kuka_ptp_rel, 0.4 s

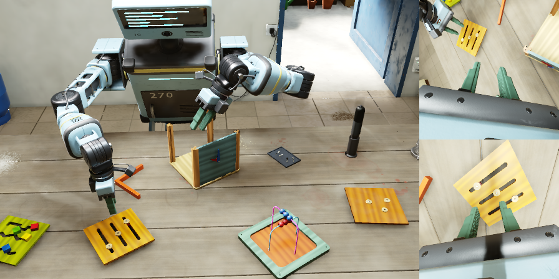R joints 121 19 -87 54 -88 90 -67, 668 -170 126, 0 7 -100, 98 19 2, 38. L joints 128 40 -68 100 107 -82 -74, 529 104 322, 15 -53 -84, -64 59 -49, 34. Torso joints 351. Base. Camera 1652 130 1049, -82 1 -57, 2 100 -2

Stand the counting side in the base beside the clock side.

R: PTP_REL {A1 -3.67, A2 -8.59, A3 -2.45, A4 -14.89, A5 -2.66, A6 -2.62, A7 0.51}
L: PTP_REL {A1 -3.19, A2 2.53, A3 6.04, A4 5.31, A5 0.31, A6 4.60, A7 -16.82}
